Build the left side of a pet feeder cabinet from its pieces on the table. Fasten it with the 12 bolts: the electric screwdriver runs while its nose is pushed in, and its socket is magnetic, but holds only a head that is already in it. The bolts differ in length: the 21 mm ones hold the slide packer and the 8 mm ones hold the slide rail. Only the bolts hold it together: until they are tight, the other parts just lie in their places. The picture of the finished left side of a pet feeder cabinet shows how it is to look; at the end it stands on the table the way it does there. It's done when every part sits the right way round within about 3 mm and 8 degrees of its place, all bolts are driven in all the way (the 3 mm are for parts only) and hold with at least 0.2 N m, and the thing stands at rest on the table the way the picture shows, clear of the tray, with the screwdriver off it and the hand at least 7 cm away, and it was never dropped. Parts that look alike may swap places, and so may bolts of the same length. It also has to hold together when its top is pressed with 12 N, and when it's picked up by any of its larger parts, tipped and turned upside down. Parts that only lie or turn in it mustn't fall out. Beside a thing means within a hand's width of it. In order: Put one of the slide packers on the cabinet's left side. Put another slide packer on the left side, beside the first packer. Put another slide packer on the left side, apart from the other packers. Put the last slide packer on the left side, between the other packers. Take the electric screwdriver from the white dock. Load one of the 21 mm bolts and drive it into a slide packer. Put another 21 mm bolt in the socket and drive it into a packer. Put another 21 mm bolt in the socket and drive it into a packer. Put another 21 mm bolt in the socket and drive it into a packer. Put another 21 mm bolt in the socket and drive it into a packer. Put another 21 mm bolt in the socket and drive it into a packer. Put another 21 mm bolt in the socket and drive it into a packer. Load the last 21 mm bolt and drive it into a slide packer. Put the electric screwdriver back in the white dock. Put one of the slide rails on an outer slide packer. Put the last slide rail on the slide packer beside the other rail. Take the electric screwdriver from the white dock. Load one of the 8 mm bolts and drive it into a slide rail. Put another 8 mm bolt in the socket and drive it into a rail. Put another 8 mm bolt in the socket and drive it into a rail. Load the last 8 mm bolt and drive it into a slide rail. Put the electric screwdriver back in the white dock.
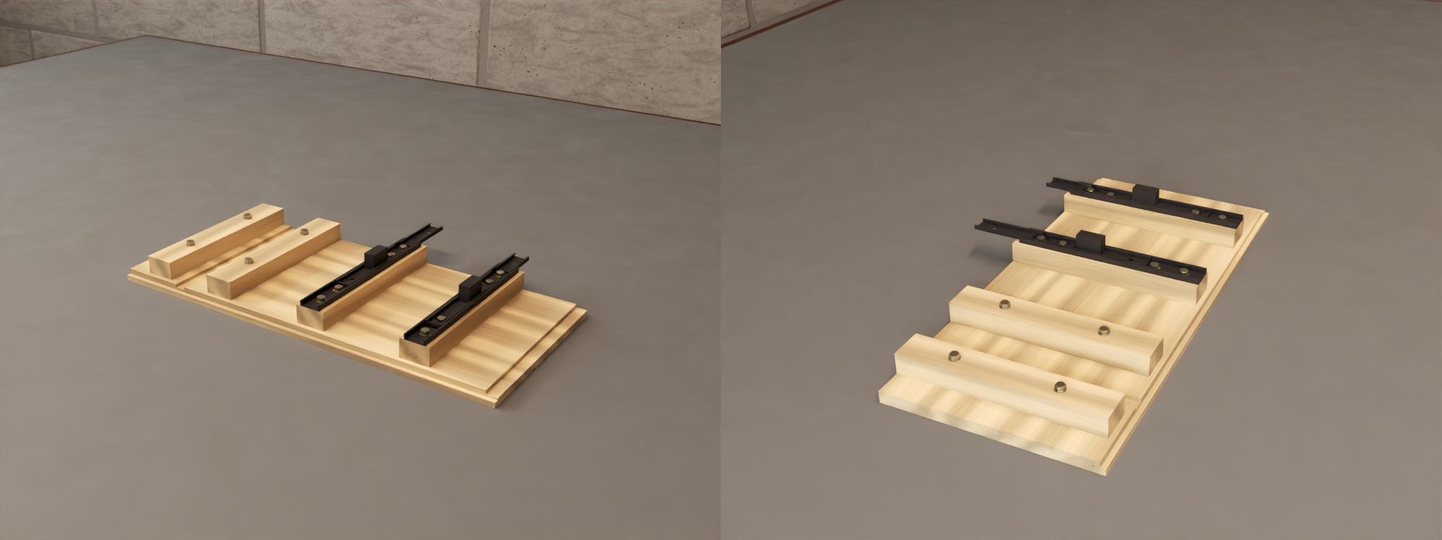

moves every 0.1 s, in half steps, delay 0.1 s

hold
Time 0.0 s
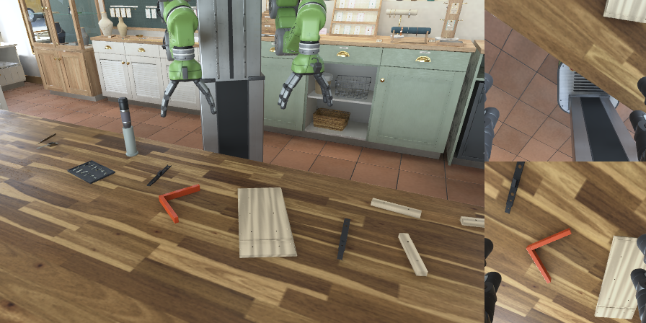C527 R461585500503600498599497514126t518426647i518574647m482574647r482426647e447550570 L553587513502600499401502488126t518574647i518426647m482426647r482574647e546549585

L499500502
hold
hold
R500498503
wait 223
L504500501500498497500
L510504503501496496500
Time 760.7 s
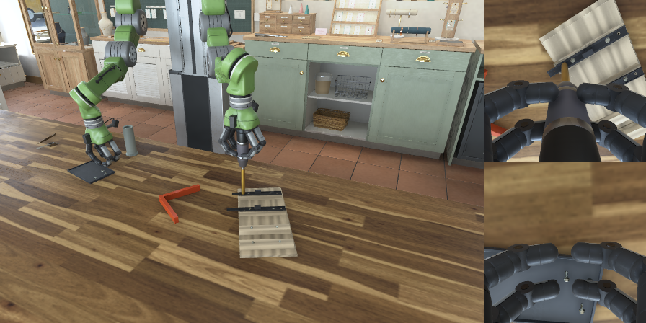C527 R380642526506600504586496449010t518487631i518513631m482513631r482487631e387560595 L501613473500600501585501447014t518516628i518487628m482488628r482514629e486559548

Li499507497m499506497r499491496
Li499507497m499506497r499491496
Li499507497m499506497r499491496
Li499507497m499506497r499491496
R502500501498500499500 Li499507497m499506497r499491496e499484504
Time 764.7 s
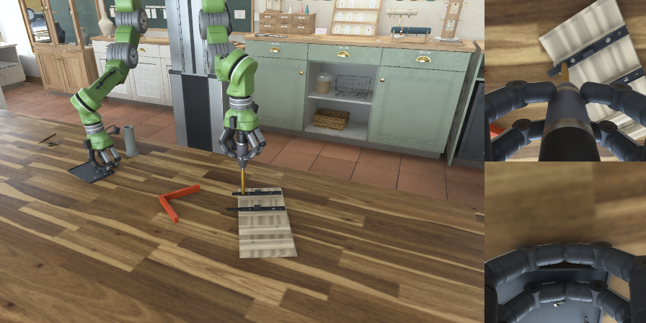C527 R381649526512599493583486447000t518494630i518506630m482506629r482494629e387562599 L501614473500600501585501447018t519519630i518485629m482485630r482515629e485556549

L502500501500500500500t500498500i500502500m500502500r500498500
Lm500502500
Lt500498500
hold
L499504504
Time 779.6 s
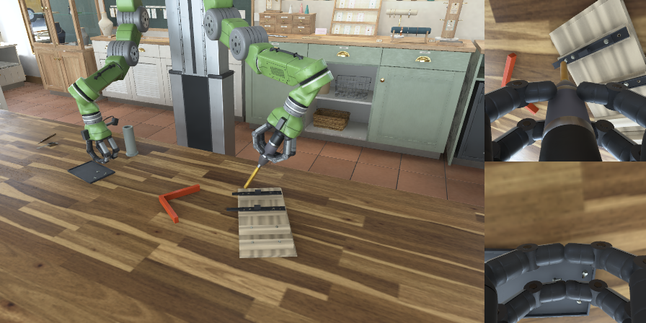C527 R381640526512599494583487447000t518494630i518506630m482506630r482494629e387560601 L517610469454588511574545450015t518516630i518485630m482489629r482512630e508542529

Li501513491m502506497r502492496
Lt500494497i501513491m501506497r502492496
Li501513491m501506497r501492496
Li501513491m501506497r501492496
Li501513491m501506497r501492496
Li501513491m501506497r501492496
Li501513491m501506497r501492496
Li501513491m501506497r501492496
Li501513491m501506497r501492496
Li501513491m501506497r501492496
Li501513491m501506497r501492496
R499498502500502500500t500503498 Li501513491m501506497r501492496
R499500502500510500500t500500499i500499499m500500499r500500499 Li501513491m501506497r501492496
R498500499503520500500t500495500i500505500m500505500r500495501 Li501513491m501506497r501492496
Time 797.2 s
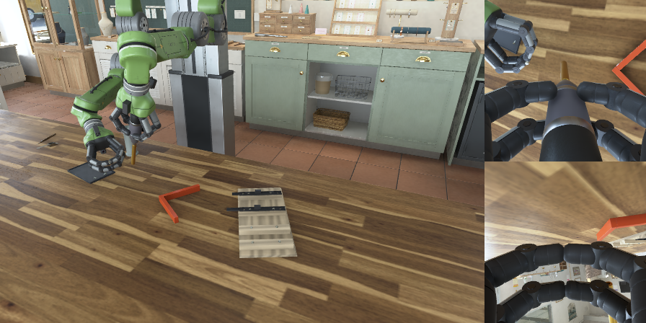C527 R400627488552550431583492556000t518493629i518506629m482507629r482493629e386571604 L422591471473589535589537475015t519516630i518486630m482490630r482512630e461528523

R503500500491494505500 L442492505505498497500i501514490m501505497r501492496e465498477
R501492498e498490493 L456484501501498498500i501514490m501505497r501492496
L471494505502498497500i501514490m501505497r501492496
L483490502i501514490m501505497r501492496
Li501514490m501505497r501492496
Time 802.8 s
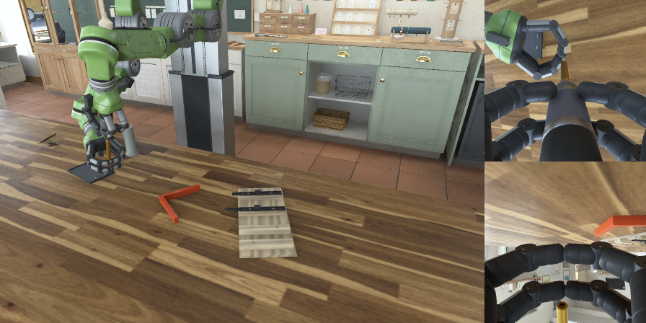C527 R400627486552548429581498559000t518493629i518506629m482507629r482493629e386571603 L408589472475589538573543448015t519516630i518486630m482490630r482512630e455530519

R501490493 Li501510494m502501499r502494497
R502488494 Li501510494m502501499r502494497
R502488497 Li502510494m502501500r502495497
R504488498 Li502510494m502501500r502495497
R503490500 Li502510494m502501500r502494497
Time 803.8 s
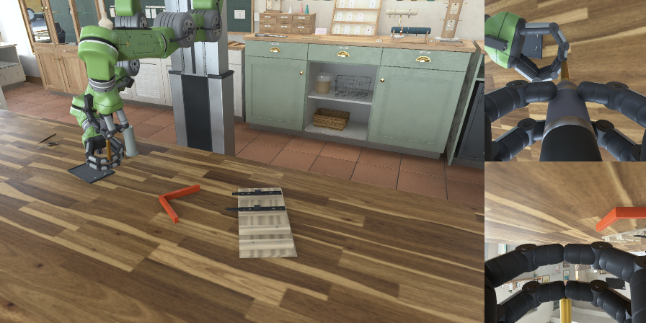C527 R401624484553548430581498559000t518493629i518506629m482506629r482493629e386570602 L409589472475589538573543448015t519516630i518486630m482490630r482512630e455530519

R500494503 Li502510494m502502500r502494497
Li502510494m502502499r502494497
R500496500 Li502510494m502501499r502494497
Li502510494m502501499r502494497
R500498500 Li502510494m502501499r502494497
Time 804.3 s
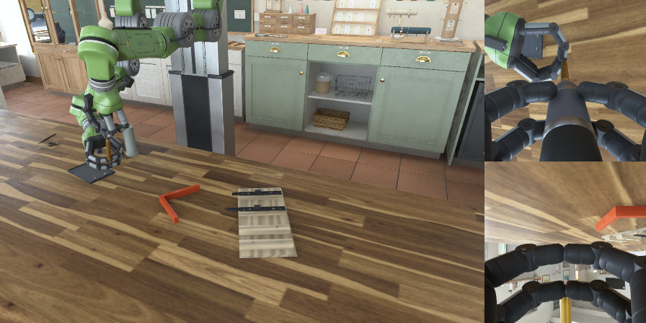C527 R401623484553548430581498559000t518493629i518506629m482507629r482493629e386570602 L408589472475589538573543448015t519516630i518486630m482490630r482512630e455530519

R500496500 Li502510494m502502499r502494497
Li502510493m502502499r502494496
R502496501 Li502510494m502502499r502494496
Li502510494m502501499r502494496
R500500503 Li502509494m502501499r502494496
R499504504 Li502509494m502501499r502494496
R498508506 Li502509494m502502499r502494496
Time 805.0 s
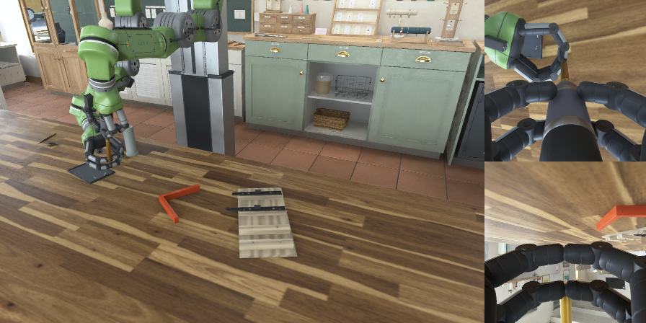C527 R401623484553548429581498559000t518493629i518506629m482507629r482493629e386570602 L409589472475589538573543448015t519516630i518486630m482490629r482512630e455530519

R495512509 Li502509494m502502499r502494496
R494516511 Li502509494m502502499r502494496
R494516511i500497499m500498499r500503499 Li502510494m502502499r502494496
R495516509t500503499i500496499m500497499 Li502509494m502502499r502494496
R497512510 Li502509494m502502499r502494496
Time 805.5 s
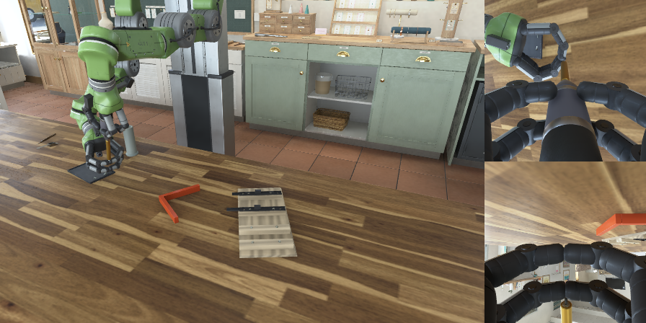C527 R399627486553548430581498559000t518493629i518506629m482506629r482494629e386571602 L408589472475589538573543448015t519516630i518486630m482490630r482512630e455530519

R501504508i500496498r500503498 Li502509494m502502499r502494496
R502500507t500504498i500495497m500496498r500504498 Li502509494m502502499r502494496
Li502509494m502502499r502494496
Li502509494m502502499r502494496
Ri500495498 Li502509494m502502499r502494496
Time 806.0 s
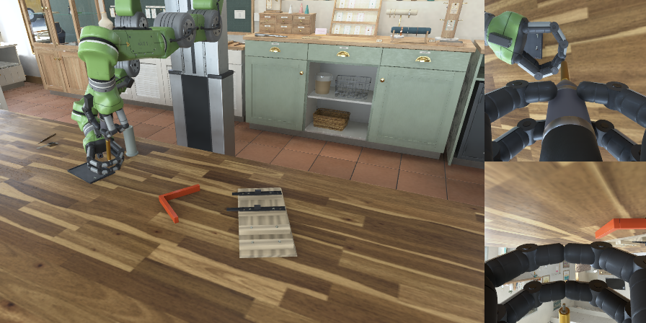C527 R399628487552548430581498559000t518494630i518506629m482506629r482494629e386571603 L408589472475589538573543448015t519516630i518486630m482490630r482512630e455530519

Li502509494m502502499r502494496
Li502509494m502502499r502494496
Li502509494m502502499r502494496
Li502509494m502502499r502494496
Li502509494m502502499r502494496
Li502509494m502502499r502494496
Li502509494m502502499r502494496
Li502509494m502502499r502494496
Li502509494m502502499r502494496
Li502509494m502502499r502494496
Li502509494m502502499r502494496
Li502509494m502502499r502494496
Li502509494m502502499r502494496
Li502509494m502502499r502494496
Li502509494m502502499r502494496
Li502509494m502502499r502494496
Li502509494m502502499r502494496
Li502509494m502501499r502494496
Li502509494m502501499r502494496
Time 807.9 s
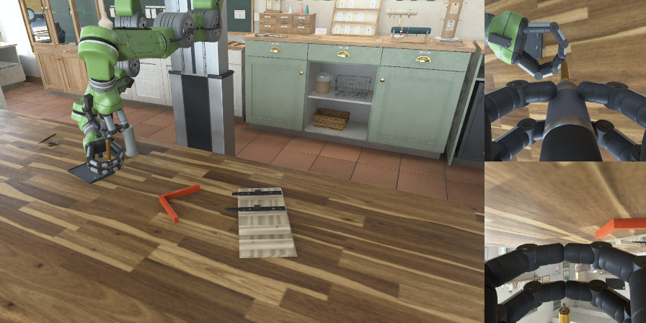C527 R399628487553548430581498559000t518494630i518506630m482506629r482494629e386571603 L408589472475589538573543448015t519516630i518486630m482490630r482512630e455530519

Li502509494m502502499r502494496
Li502509494m502502499r502494496
Li502509494m502502499r502494496
Li502509494m502502499r502494496
Li502509494m502502499r502494496
Li502509494m503502499r502494496
Li502509494m503501499r502494496
R499498504503502500500 L503494502i502509494m503501499r502494496
R494500511514506498500t500501499i500498498m500499499r500501499 L507490501i502509494m503502499r502494496
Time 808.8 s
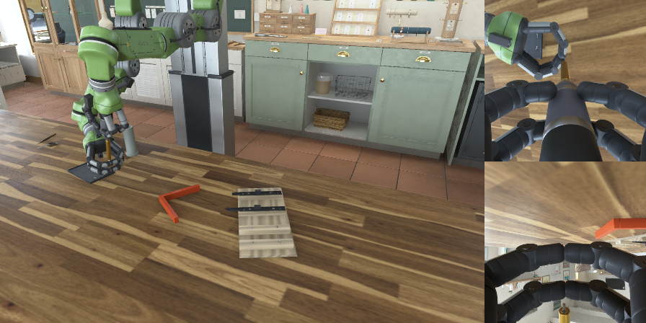C527 R399628487552548430581498558000t518494630i518506630m482506629r482494629e386571603 L409589472475589538573543448015t519516630i518486630m482490629r482512630e455530519

R488502519528512497500t500496500i500504500m500504500r500496500 L516488500498500499500i502509494m503502499r502494496
R477508533551522494500t500493501i500507501m500507502r500493502 L537488499497500498500i502509494m503502499r503494496
R468510544569534493500m500507502 L558490500495498496500t499496497i502509494m503502499r503494496
R462512551579544496500r500496501 L579496504492498494500i502509495m503502499r503494496
R461514553584552500500 L592504506491498493500i502509495m503502499r503494496
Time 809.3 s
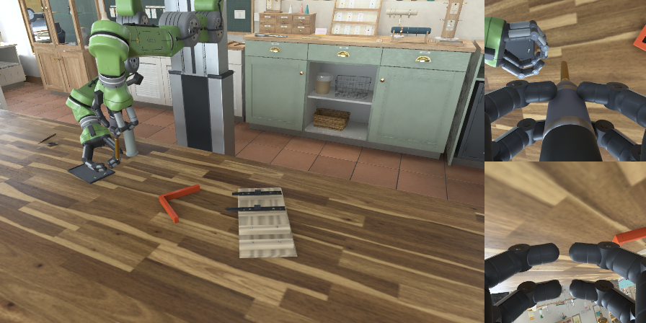C527 R394631494543571444590475537008t518487631i518512630m482512631r482488631e386567603 L417587471476590536575540447015t518517630i518486630m482489630r482512630e458530521

R459516552582558506500 L597508506492498491500i502509495m503502499r503494496
R459516552578562514500 L599510504493498492500i502509495m503502499r503494496
R459518552574562520500 L597510503493498492500i502509495m503502499r503494496e537510524
R466520547564556522500e499464428 L597510506491500493500i502509495m503502499r502494496e536504526
R473524537547544522500 L599510504491500493500i502509495m503502499r502494496
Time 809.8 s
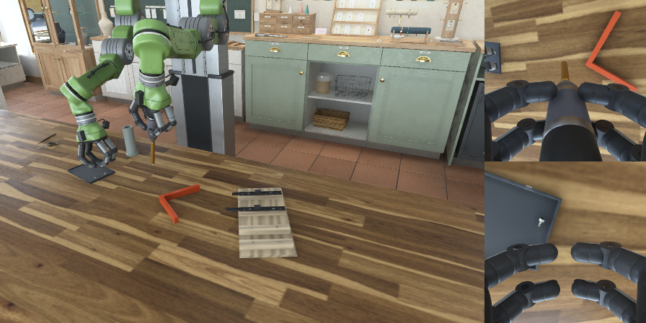C527 R382636510514599491592484464010t518487631i518513631m482513631r482487630e385555588 L445591471482595527578531445016t518517630i518486630m482489630r482512630e471534530

R483528528530530516500 L599512507492498491500i502509495m503502499r502494496
R490522515515514510500 L597506506492498491500i502509495m502502499r502494496
R497516508 L596508507491498493500i502509495m502502499r502494496
R499508504 L596510507491498493500i502509495m502502499r502494496
R500502503500500500500 L595510509491498493500i502509495m502502499r502494496
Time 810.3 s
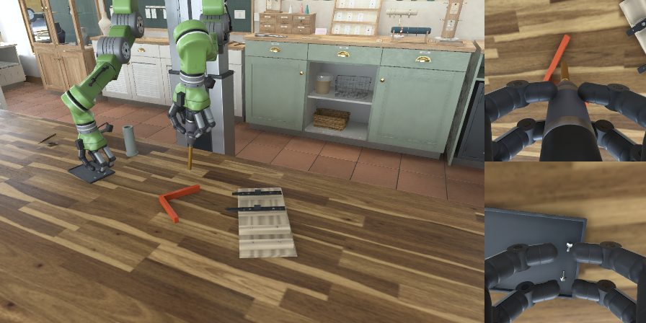C527 R379642514506600504587497450010t518487631i518513631m482513631r482487630e386554582 L468594471486597520580522445016t518517630i518486630m482489630r482512630e478538536

L593510508491498493500i502509495m502502499r502494496
L595510506491498493500i502509495m502502499r502494496
L596510507492498491500i502509495m502502499r502494496
L593510508492498491500i502509495m502502499r502494496
R498498503 L592510509491496493500i502509495m502502499r502494496
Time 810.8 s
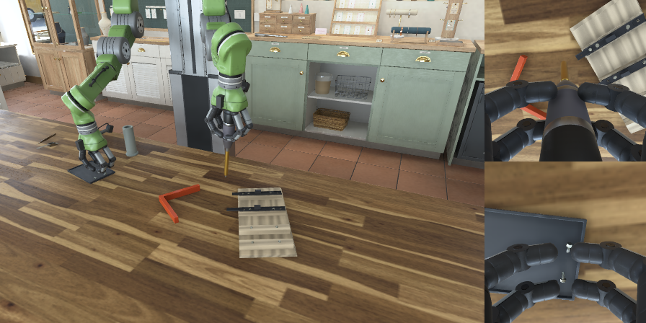C527 R379642514506600504587497450010t518487631i518513631m482513631r482487630e386554581 L496598472493599511583512445016t518517630i518486630m482489630r482512630e486546541

L595512509491496493500i502508495m502502499r502494496
L595512509489498491500i502508495m502502499r502494496
L591512508489498491500i502508495m502502499r502494496
L582512506491498493500i502509495m502502499r502495496
L570512505492498494500i502509495m502502499r502495496
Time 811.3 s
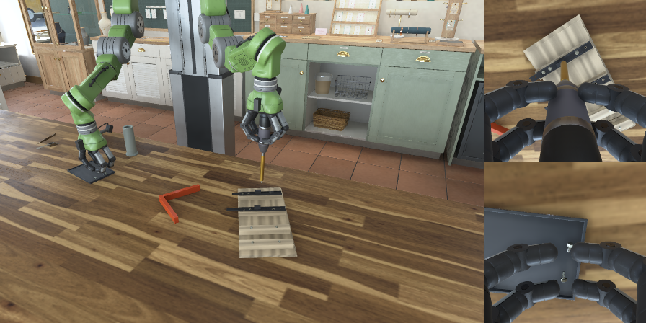C527 R379642514506600504587497450010t518487631i518513631m482513631r482487630e386554581 L520603473498600503585503447016t518517630i518486630m482489630r482512630e493551543

L546514503i502509495m502502499r502495496
L523512503i502508495m502502499r502495496
L506508502i502508495m502502499r502495496
L500502503i502508495m502502499r502495496
L498500503498500499500i502508495m502502499r502495496
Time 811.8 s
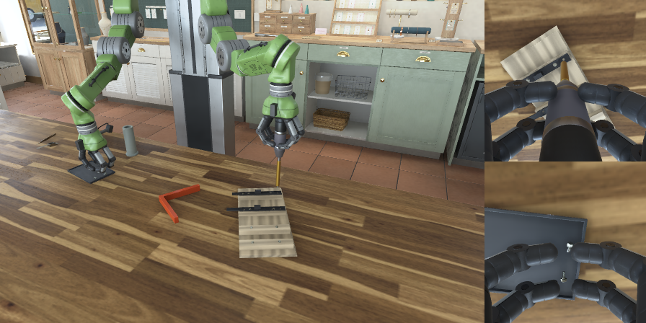C527 R379642514506600504587497450010t518487631i518513631m482513631r482487630e386554581 L527606473499600501585501447016t518517630i518486630m482489630r482512630e495553543

Li502508495m502502499r502495496
Li502508495m502502499r502495496
Li502508495m502502499r502495496
Li502508495m502502499r502495496
Li502508496m502502499r502495497
Li502508496m502502499r502495497
Li502508496m502502499r502495497
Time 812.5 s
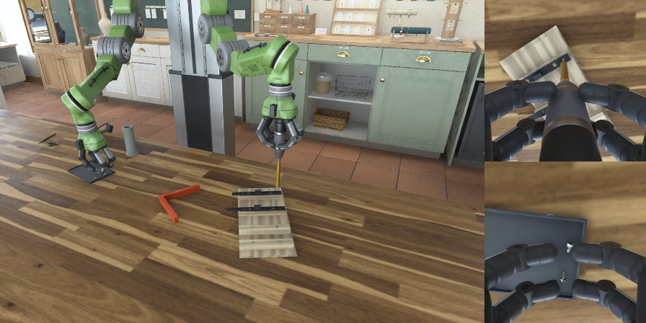C527 R379642514506600504587497450010t518487631i518513631m482513631r482487630e386554581 L527606473500600501585501447016t518517630i518486630m482489630r482512630e495553543

Li502508496m502502499r502495497
Li502508496m502502499r502495497
Li502508496m502502499r502495497
Li501508496m502502499r502495497
Li501508496m502502499r502495497
Li501508496m502502499r502495497
Li501508496m502502499r502495497
Li501508496m502502499r502495497
Li501508496m502502499r502495497
Li501508496m502502499r502495497
Li501508496m502502499r502495497
Li501508496m502502499r502495497
Li501508496m502502499r501495497
Li501508496m501502499r501495497
Li501508496m501502499r501495497
Li501508496m501502499r501495497
Li501508496m501502499r501495497
Li501508496m501502499r501495497
Li501508496m501502499r501495497
Li501508496m501502499r501495497
Li501508496m501502499r501495497
Li501508496m501502499r501495497
Li501508496m501502499r501495497
Li501508496m501502499r501495497
Li501508496m501502499r501495497
Li501508496m501502499r501495497
Li501508496m501502499r501495497
Li501508496m501502499r501495497
Li501508496m501502499r501495497
L499500502i501508496m501502499r501495497
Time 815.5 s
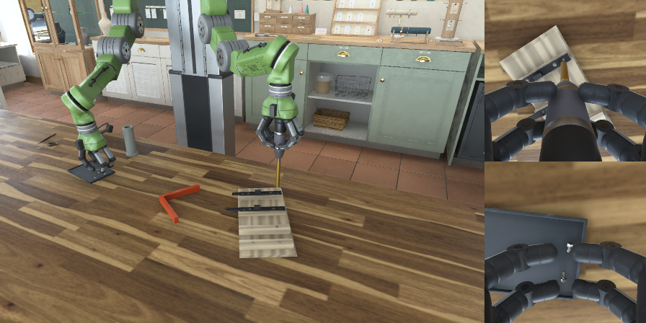C527 R379642514506600504587497450010t518487631i518513631m482513631r482487630e386554581 L527606473500600501585501447016t518517630i518486630m482489630r482512630e495553543

L498504503i501508496m501502499r501495497
L499506504i501508496m501502499r501495497
L499506504m501502499r501495497
L500506503m501502499r501495497
L500508503m501502499r501495497
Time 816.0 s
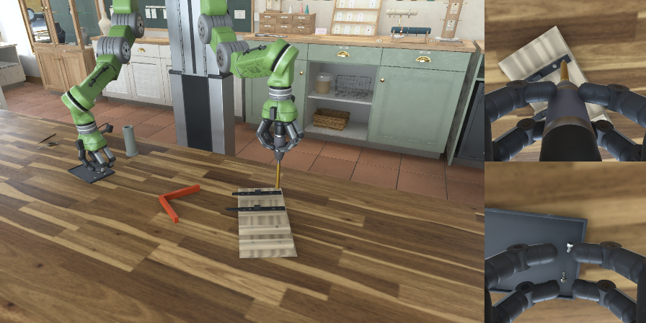C527 R379642514506600504587497450010t518487631i518513631m482513631r482487630e386554581 L527609473500600501585501447016t518517630i518486630m482489630r482512630e495554543

L499506504m501502499r501495497
L498504503m501502499r501495497
L498502503m501502499r501495497
L499502502m501503499r501495497
Lm501503499r501495497
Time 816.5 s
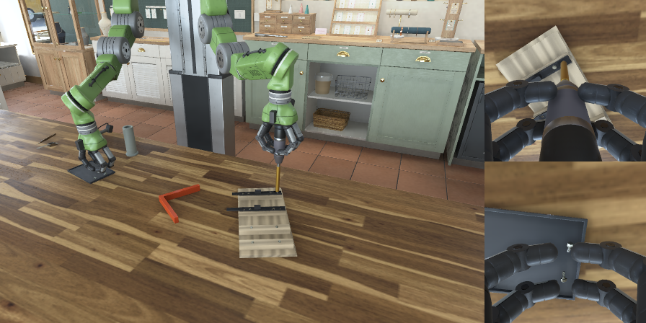C527 R379642514506600504587497450010t518487631i518513631m482513631r482487630e386554581 L527611473500600501585501447016t518517630i518486630m482489630r482512630e495555544

L499502504m501503499r501495497
L499504504m501503499r501495497
L499506504m501503499r501495497
L499496502r501495497
Lr501495497
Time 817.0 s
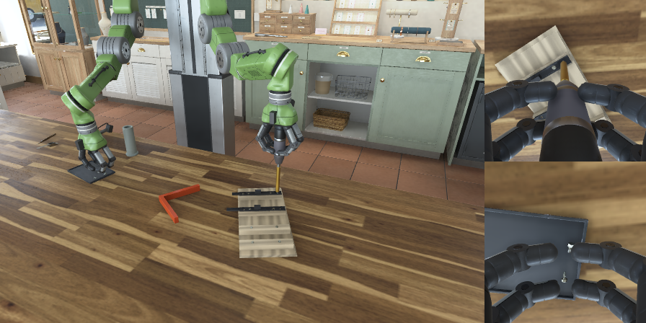C527 R379642514506600504587497450010t518487631i518513631m482513631r482487630e386554581 L527611473500600500585500447016t518517630i518486630m482489630r482512630e495555544

Lr501495497
L499496504
hold
hold
hold
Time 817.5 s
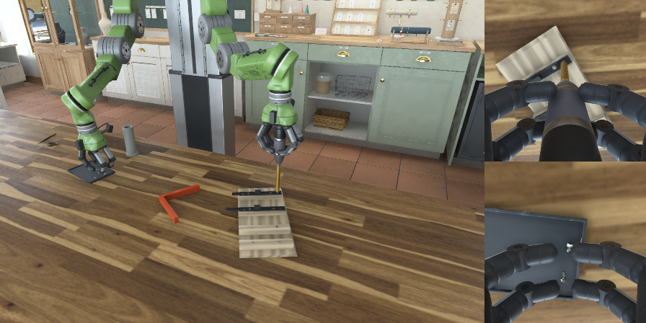C527 R379642514506600504587497450010t518487631i518513631m482513631r482487630e386554581 L527611473500600501585501447016t518517630i518486630m482489630r482512630e495555544

L500492503
L499488502
hold
hold
L499494504t501494496i500507497m500503498
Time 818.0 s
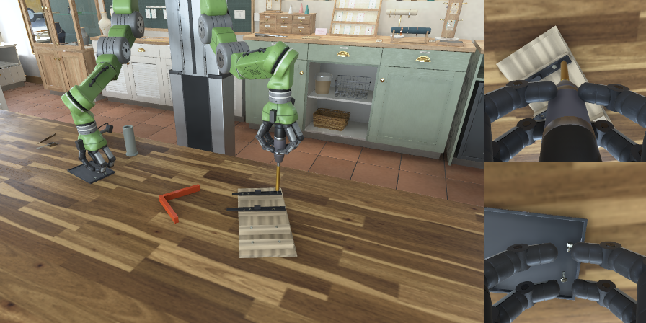C527 R379642514506600504587497450010t518487631i518513631m482513631r482487630e386554581 L527610473500600501585501447016t518517630i518486630m482489630r482512630e495555544

hold
hold
L499496502t500495497i500508496
hold
hold
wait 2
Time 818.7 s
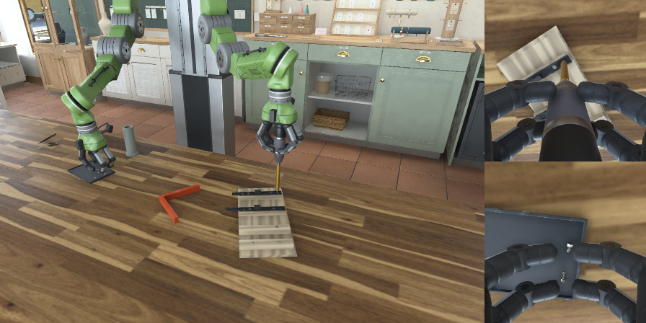C527 R379642514506600504587497450010t518487631i518513631m482513631r482487630e386554581 L527610473500600501585501447015t519516629i518485630m482489630r482512630e495555544

L499498504
L501498506
L501500506
L500500503
L499500502
L499500502
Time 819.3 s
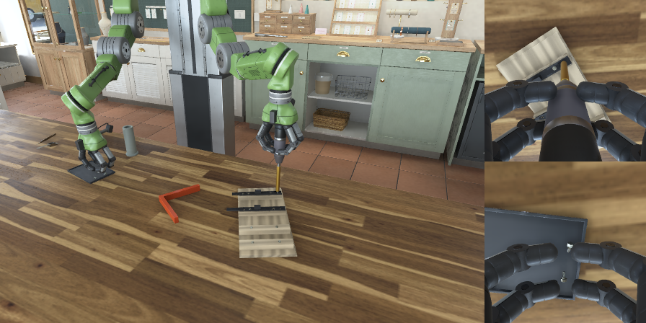C527 R379642514506600504587497450010t518487631i518513631m482513631r482487630e386554581 L527611473500600501585501447015t519516629i518485630m482489630r482512630e495555544

L498502503
L499502504
L499502504
L498502503t500496498
L498504503
